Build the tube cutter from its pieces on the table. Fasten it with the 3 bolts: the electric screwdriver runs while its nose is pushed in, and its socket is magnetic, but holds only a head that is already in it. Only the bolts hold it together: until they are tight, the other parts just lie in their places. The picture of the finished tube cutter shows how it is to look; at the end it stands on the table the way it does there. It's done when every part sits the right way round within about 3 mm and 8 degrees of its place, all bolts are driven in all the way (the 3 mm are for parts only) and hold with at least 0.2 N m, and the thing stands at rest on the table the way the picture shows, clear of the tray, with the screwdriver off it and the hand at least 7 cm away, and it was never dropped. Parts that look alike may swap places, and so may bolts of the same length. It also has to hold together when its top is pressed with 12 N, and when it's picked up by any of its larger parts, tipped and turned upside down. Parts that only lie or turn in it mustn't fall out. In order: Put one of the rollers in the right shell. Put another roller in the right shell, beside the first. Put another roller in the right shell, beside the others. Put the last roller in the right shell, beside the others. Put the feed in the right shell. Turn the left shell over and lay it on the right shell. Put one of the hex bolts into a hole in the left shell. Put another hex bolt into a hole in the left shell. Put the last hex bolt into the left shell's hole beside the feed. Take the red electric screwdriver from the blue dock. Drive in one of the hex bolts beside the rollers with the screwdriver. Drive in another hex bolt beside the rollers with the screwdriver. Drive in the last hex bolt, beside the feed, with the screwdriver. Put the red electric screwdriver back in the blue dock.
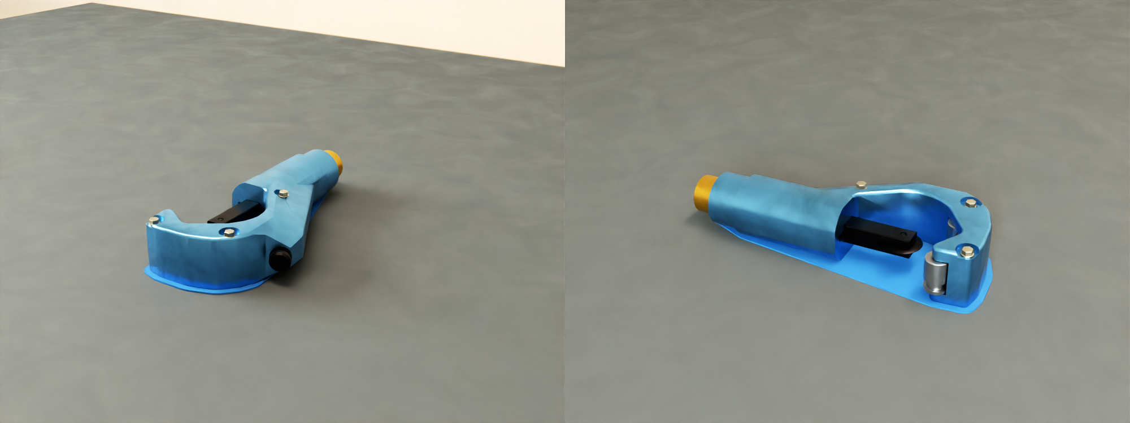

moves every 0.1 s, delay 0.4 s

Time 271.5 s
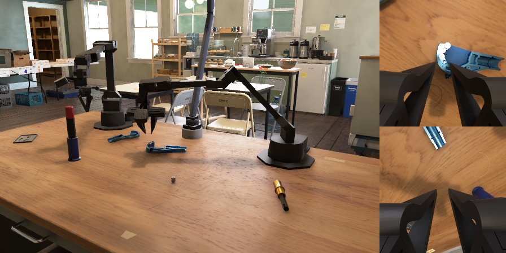C515 R390575582497600503541504409019 L461595562505598520600497492024

L525482429500486506503
L525483429499486505500
L524484429499485505500
L524485429499485505500
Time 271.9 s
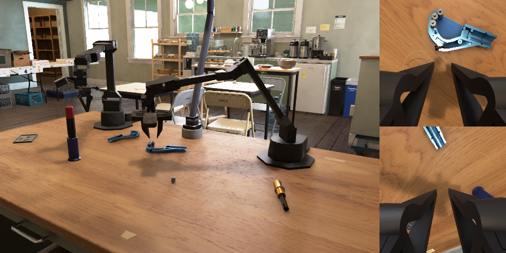C515 R390575582497600503541504409019 L467595546503598521600496502027

L525485428499485505504
L523486434499487505500
L519489445499489504500
L515492455498491503500
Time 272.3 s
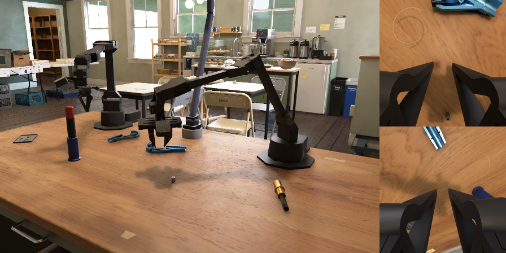C515 R390575582497600503541504409019 L477596522500598521598496519030

L512495461499492502500
L513496461499492502500
L514496458499492502505
L512496462499493502500
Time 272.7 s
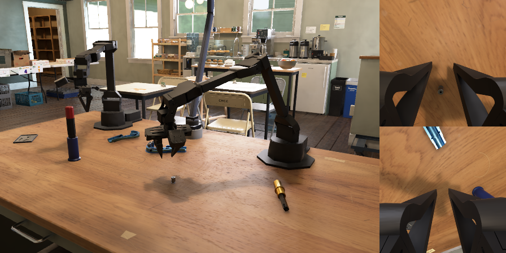C515 R390575582497600503541504409019 L484598503497598522595496532034

L508496470499494502500
L503495481499497502497
L500494489
hold
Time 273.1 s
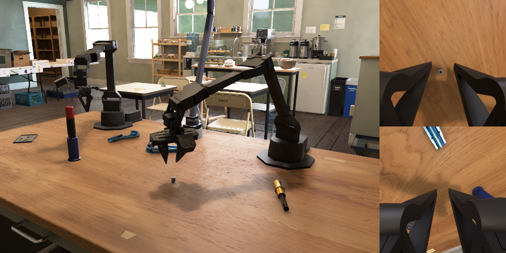C515 R390575582497600503541504409019 L489599492495598521592496540039

hold
hold
hold
hold
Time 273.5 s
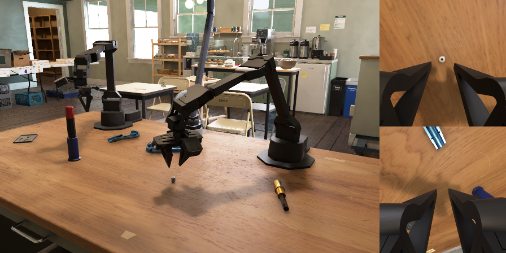C515 R390575582497600503541504409019 L491599486494598521590497543036

hold
hold
hold
hold
hold
hold
hold
L497494497499500501500
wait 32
L498495498
hold
hold
hold
hold
hold
hold
hold
hold
hold
hold
hold
hold
hold
hold
hold
hold
hold
hold
hold
hold
hold
hold
hold
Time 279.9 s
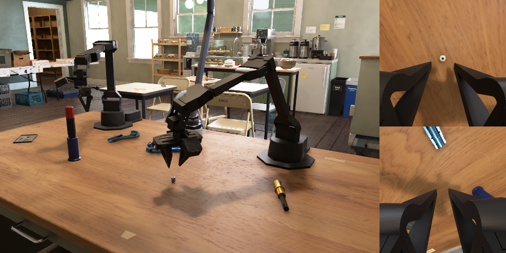C515 R390575582497600503541504409019 L491599486494598521590497543036

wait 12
L498497500
L498499502500500501503
L498502503
L498506504500500501496
L497511504
L496515505500500501492
L496516505
L497516506
L497514506
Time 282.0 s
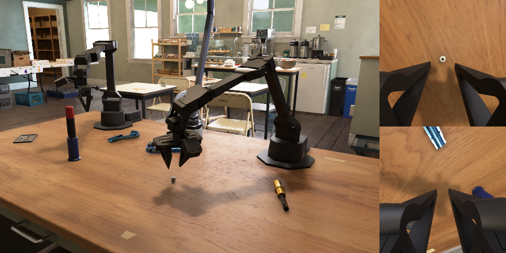C515 R390575582497600503541504409019 L491600486493598521590497543034

L497512505
L497510504
L497509504
L498507503
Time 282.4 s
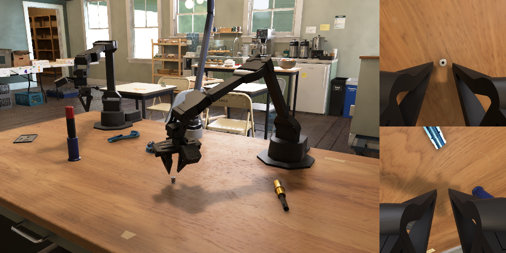C515 R390575582497600503541504409019 L490605487493598521590497543031

L498506503
hold
L498502501
L498500501
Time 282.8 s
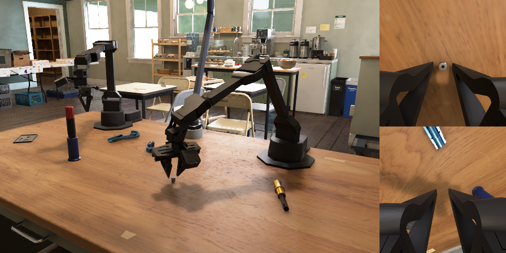C515 R390575582497600503541504409019 L490609488493598521590497543031

hold
L498498501500501501469
hold
L498498501
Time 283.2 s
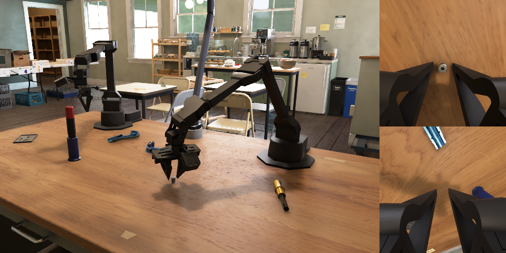C515 R390575582497600503541504409019 L490611488493598521590497543031

L498498501500500501500
hold
hold
hold
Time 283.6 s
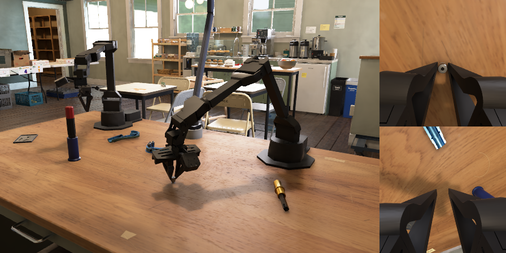C515 R390575582497600503541504409019 L490611488494598521590497543014

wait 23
L497494500499500501500
L495484498498500503500
L493473497497500504500
L493466498497500505500
L491459501
L489455511496500505500
L485454524
L479457540496499505500
L475461553
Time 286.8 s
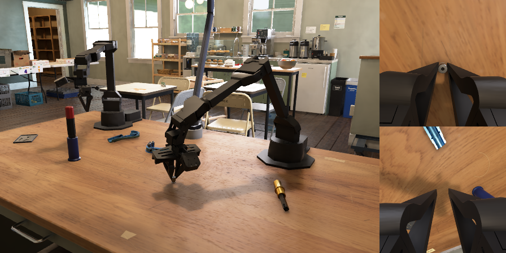C515 R390574582497600503541504409019 L490611489494598521590496543013

L474465563496500505500
L473469567497500505500
L471476568497500504500
L470480567
